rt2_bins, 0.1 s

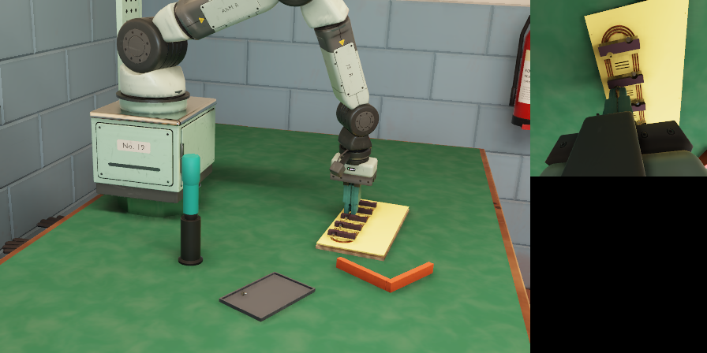R 454 35 33, 0 14 -99, 99 -13 -1, 5. Camera 577 -1385 552, -21 93 -31, 97 24 4

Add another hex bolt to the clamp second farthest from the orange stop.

0 128 128 128 129 127 128 236
